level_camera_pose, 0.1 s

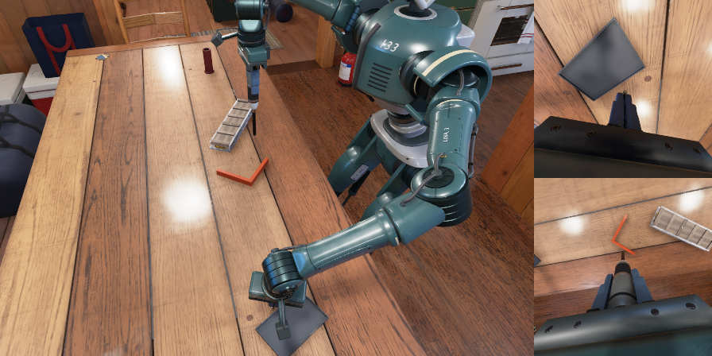R -40 489 870, 0 100 0, -31 0 95, 30. L 13 753 380, -5 97 23, -99 -9 14, 2. Base. Camera 822, 0 69 72, 100 0 0
R490622467500600500469500595030 L503688345495597523401491514002 B500500500

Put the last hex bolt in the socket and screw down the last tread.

R490622467500600500469500595000 L502687355483596523409476532003
